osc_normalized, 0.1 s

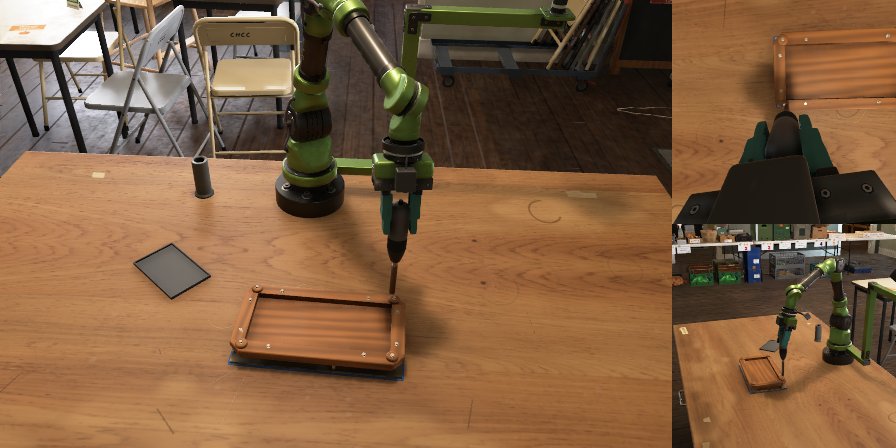R 382 192 222, 22 2 -97, 11 -99 0, 35. Camera 1166 121 830, -79 -4 -61, -6 100 1

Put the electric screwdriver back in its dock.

[-0.035, -0.110, 0.012, 0.002, -0.004, -0.061, 0.47]
